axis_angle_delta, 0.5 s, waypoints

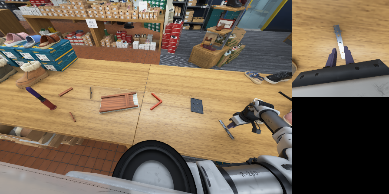R 606 -519 56, 0 -1 -100, -32 95 -1, 24. Base. Head 9 50. Camera 246 12 689, 64 10 -77, 16 -99 0

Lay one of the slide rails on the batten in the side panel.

position: -0.1 0.0 -3.8
base: 0.0 0.0 0.0
head: -0.9 -0.3
